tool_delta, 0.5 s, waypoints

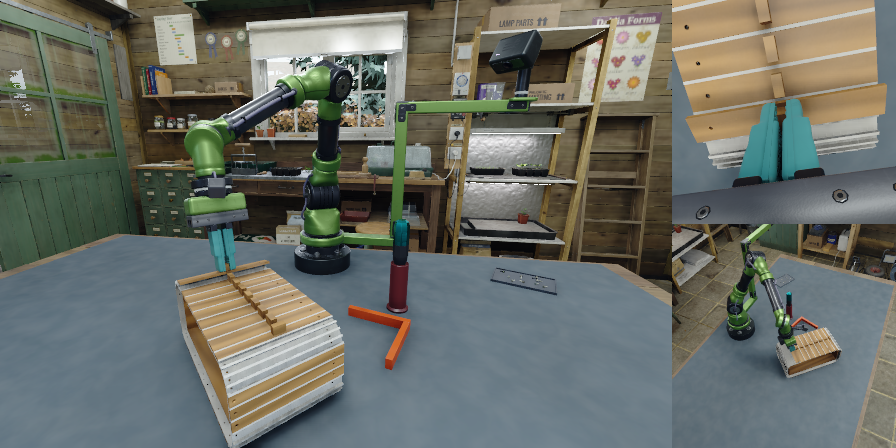R -201 215 524, 12 98 -16, -81 0 -59, 7. Camera 366, 0 26 97, 100 0 0

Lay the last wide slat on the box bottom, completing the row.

R496500508499498500493
